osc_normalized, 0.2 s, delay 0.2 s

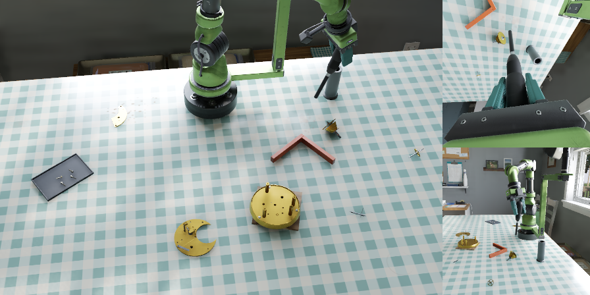R 140 349 1029, -18 28 -94, -94 -34 8, 39. Camera 1229 -98 1974, -64 7 -76, 11 99 0

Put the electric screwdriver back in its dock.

[-0.163, 0.066, 0.023, 0.074, 0.039, 0.208, 1.00]
